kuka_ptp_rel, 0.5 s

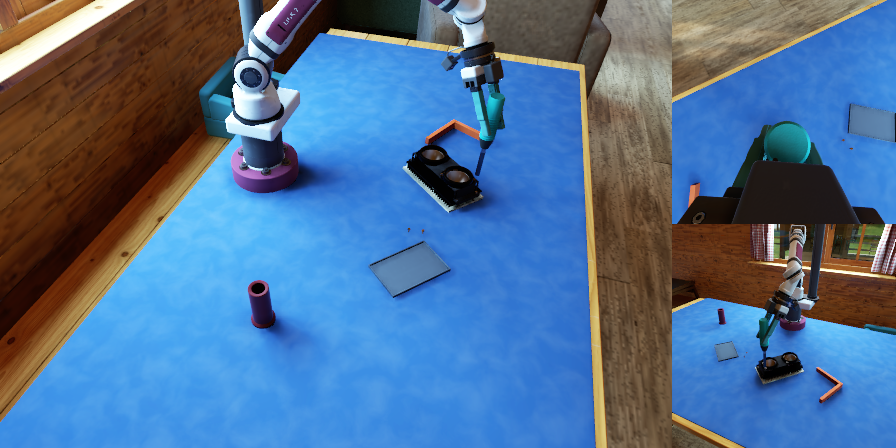R joints -18 33 85 -48 55 58, 528 65 210, 41 -29 -86, -58 -81 0, 33. Camera 486 -901 814, -22 67 -71, 95 31 0

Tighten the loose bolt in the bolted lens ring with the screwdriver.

PTP_REL {A1 0.01, A2 0.38, A3 1.15, A4 -0.09, A5 -1.40, A6 0.62}
GRIP(0.3)
